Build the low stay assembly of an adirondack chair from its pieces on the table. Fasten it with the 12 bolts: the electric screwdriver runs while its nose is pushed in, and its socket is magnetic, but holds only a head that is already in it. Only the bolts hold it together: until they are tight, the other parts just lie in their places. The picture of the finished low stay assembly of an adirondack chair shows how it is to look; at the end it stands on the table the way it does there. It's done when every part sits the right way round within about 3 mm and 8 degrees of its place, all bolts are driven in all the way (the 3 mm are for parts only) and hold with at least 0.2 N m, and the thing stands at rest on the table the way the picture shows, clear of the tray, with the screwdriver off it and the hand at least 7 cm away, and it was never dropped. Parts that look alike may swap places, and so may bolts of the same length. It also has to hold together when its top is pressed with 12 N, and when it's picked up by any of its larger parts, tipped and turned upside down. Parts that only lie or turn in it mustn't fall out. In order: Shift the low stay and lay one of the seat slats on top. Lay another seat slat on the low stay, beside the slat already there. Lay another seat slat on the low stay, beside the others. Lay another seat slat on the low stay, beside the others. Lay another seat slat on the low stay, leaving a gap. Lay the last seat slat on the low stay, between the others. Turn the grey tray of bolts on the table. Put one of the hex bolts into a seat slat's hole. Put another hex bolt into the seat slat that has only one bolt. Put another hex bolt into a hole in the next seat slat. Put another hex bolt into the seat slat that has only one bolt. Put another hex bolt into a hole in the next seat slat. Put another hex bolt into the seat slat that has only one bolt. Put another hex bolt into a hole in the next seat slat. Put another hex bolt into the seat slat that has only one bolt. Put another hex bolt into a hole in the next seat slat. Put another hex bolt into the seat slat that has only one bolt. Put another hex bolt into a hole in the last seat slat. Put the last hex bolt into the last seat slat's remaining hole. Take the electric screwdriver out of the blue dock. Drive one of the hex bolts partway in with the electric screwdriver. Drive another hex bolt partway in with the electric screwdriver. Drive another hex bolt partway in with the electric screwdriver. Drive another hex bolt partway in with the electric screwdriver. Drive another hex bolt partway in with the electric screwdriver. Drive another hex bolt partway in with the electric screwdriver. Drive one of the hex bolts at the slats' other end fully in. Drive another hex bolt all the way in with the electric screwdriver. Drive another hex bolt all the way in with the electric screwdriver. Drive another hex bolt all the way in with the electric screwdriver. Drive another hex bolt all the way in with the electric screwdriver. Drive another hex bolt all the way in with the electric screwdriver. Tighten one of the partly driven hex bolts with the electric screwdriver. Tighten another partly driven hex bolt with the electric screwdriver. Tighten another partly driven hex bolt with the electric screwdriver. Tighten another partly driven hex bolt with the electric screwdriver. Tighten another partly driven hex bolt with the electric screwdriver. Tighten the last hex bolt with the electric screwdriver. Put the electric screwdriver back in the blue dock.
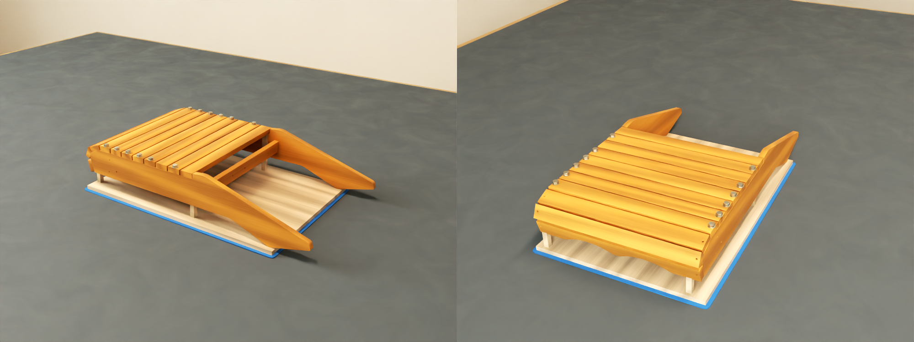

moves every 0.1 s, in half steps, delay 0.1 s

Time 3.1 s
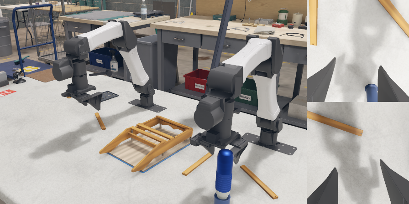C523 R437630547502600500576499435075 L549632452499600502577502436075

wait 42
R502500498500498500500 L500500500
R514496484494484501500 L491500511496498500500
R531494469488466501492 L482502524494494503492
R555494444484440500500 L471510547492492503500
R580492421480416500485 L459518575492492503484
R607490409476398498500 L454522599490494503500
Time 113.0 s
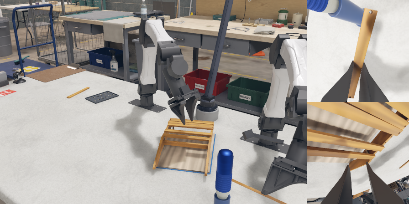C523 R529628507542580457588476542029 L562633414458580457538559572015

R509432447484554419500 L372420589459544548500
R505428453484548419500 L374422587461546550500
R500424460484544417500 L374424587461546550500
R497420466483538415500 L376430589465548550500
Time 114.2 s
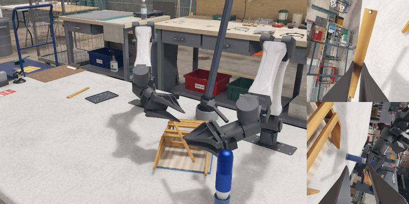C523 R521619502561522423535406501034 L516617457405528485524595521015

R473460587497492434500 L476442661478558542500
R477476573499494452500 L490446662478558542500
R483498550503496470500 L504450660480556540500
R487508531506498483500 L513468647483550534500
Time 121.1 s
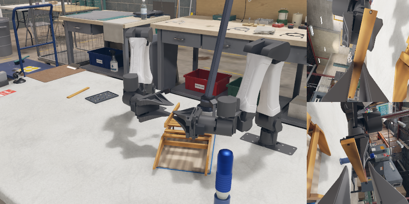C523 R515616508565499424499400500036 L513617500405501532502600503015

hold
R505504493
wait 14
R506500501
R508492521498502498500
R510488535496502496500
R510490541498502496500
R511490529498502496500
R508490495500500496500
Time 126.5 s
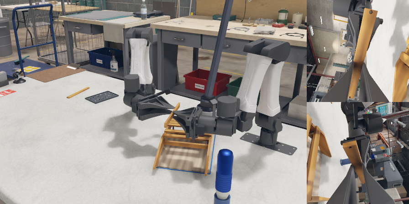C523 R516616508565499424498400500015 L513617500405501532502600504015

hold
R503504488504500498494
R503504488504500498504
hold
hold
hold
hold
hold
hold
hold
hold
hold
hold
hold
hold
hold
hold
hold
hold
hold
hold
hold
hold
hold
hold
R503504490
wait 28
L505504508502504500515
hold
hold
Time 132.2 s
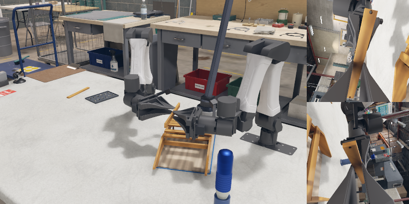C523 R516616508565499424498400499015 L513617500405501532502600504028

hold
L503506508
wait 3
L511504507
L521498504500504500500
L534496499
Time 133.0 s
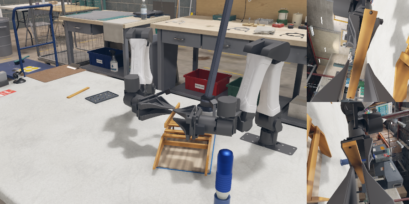C523 R516616508565499424498400499015 L513617500405500532502600503030

L548498493496504500500
R500506496504500502500 L556504478496498498500
R495510509503500508500 L554514460495490492500
R493514507498500520500 L539522434493478489500
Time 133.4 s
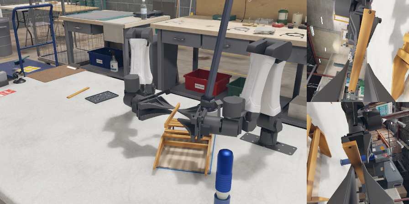C523 R516616508565499424498400499015 L517617497405500531501600502030

R491516493494500537500 L518522400486466485500
R500520480488496556500 L503524373480456482504
R507524469483492574500 L499524353476450478500
R514524464479486589500 L504522341473446475500
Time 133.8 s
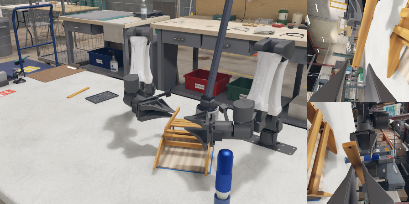C523 R515620507565507425511401499015 L521620485402507517507600499034

R521530472480478597500 L522526339473446471500
R529534487482470600500 L540530343474448464500
R524534498482466598500 L553530352476450460500
R517542510485460594500 L566530363478454458503
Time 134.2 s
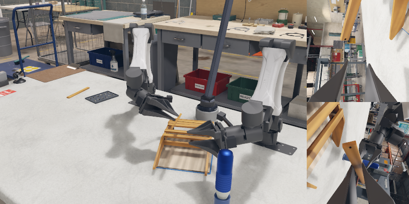C523 R519620501566524428546412513015 L523622463402518492519598491034

R510556521489454592500 L579530371479456456500
R507560527493448587500 L594532380481460452496
R503556532493444585500 L605532385483462449500
R502556538492438581500 L614536396488464445500
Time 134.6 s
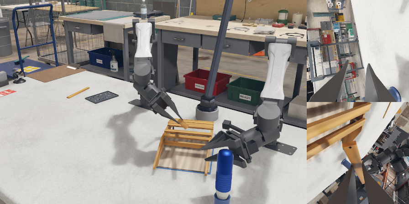C523 R522623501565543438571437530015 L533626445411533470538592488033

R499556546492436579500 L623544405494468442500
R496552555494430575500 L634550418500470440500
R492544557491428571500 L646554431504474437500
R490536555491424567500 L657556444508476437505
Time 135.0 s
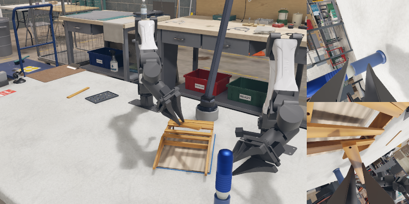C523 R523628506562563453576467557015 L551629429428551452561579492033

R488534558490420563500 L663554459511480435500
R488532560492416559500 L669548477516484436500
R488530560492414555500 L672538492518488436500
R490528559493416549500 L676532508520492438500
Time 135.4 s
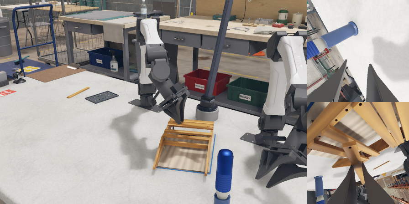C523 R523630512558576469558488581015 L572633421449568447579561502038

R492528555494420543500 L675532524524494439500
R493532547495432535500 L673532539530498441503
R496540539499446526500 L668530551535502444500
R497540526 L665526562537504446496
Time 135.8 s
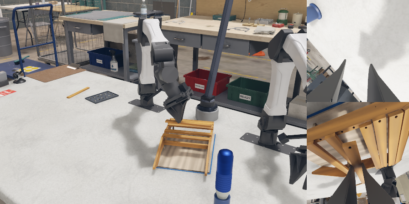C523 R523632519553583483534498594015 L592635422467580449590543510041

R499536514501480512500 L663522576541508450500
R501532508503490508500 L658518590543510453500
L651518601546512457500
L644518608548516461500
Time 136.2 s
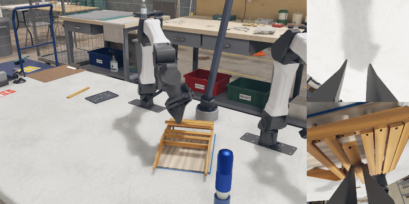C523 R523634520551585486525500597015 L614637429486591461596522515037

L636518613551518467500
R502524504 L628514616551520471505
L625512620552522477500
L612508615549520483500
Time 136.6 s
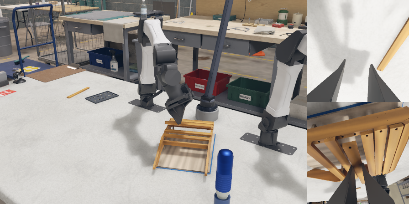C523 R523634520551585487525500597015 L632640443498598481599505514042

L595506603543518488500
L571506581535514492500
R500522504 L544508556526510497500
L526508534516506498503
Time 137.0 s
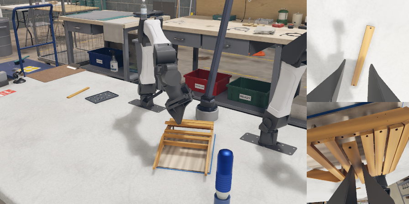C523 R523635520551585487525500597015 L645642457503600499599497510042

L514506517
L509504509506502499495
hold
hold
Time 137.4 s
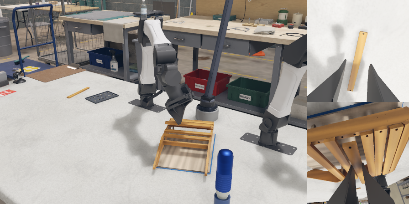C523 R523635520551585487525500597015 L646642459503600502600497508040

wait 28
L507504505
hold
hold
hold
hold
hold
hold
hold
hold
hold
hold
hold
hold
hold
hold
hold
hold
hold
hold
hold
R500522502 L507508505504500500503
R500526502502496500500 L510526501502500498500
R500532500502496498500 L514546497500500496492
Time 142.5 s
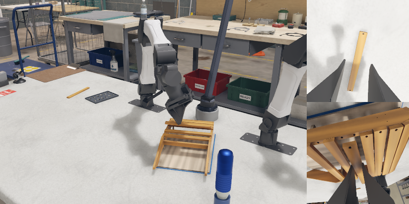C523 R523635520551585487525500597015 L646642459503600502600497508043

R498538502 L516568498
R498538502 L514586503
R506516503498498496500 L511582507504500498500
R515496505494500497500 L509568507504500498500
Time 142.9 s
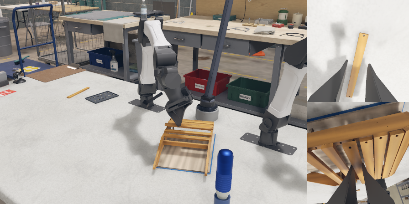C523 R522637521551585488525500597015 L647649459503600502600497508035

R517488506 L509546507504500498500
R517486506 L507528507504500498503
R515502509500500500500 L507520509
R513518509506500501500 L505516512504500500496
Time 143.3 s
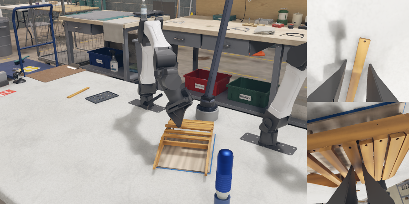C523 R523638521551585487524500597015 L647654459503600502600497509038

R509522507
hold
hold
hold
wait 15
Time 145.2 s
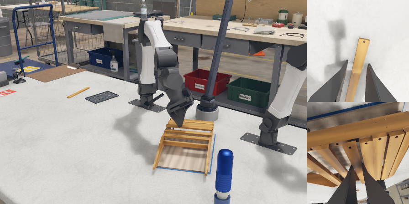C523 R524638521551585487524500597015 L647655459503600502600496509034

hold
hold
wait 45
R505516506504500502514 L503512510506502499476
R502506502502500500504
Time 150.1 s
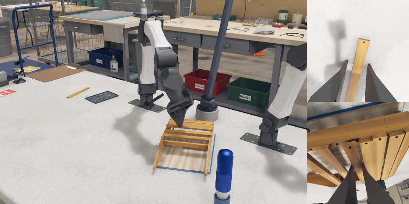C523 R524638522551585487524500597015 L647655459503600502600497509032

R500496502500500500500
R499496506502500500500
R499492506
R498478504496500498500 L503512510506500499494
R500466504492500497500 L503506508504500500500
R500462502 L504484504502500498500
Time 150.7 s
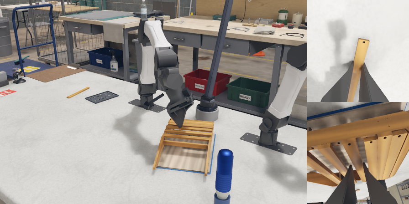C523 R524638521551585486524501597019 L647655459503600502600496509015

R500458502490500497500 L504460496498502496500
R492456503492502499500 L486446485498506496500
R480462502498504502500 L465434471498514496500
R459478496502508504500 L439430452494526497500
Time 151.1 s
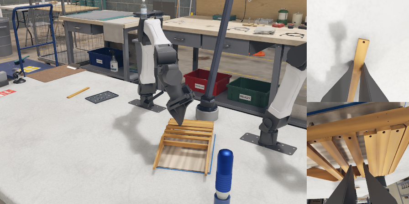C523 R524635521551584484525504597019 L646653459503600503600497508015

R436490484505512508505 L407436439494536497500
R402496470503518510500 L381448434494546499500
R376502464503524512500 L363456436496550500500
R356510464503528512500 L352462445496554502500
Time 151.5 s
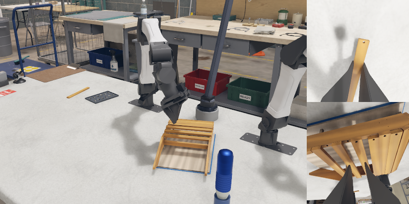C523 R516633519549585482530503595024 L634647451504600501599496489015

R342516472503530514500 L347462455496554502500
R337518480505532514500 L342460470496554502500
R336514487505532514500 L340458484496552504500
R339512494505530512500 L339458498496552504500
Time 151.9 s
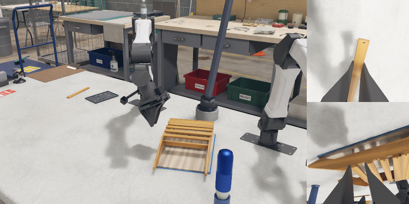C523 R495635515542587475546503589024 L611644444503600500592497460015

R340512504505530512500 L342456510496552504500
R339512518505530512500 L344456524497552506500
R340512528507530511504 L347454536497552506500
R343510536507530511500 L350456549497552506500
